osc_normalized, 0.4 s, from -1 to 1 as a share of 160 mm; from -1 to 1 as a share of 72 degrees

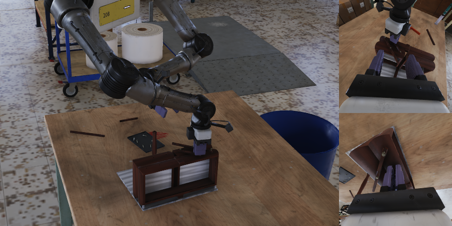R 528 -93 180, 0 0 -100, 73 -69 0, 6. L 368 -47 275, 90 -26 -36, -27 -96 0, 54. Base. Camera 1321 -1507 1174, -49 74 -46, 83 56 2

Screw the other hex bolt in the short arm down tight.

[0.000, 0.000, 0.000, 0.000, 0.000, 0.000, 1.00, 0.000, 0.000, 0.000, 0.000, 0.000, 0.000, -0.15, 0.000, 0.000, 0.000]
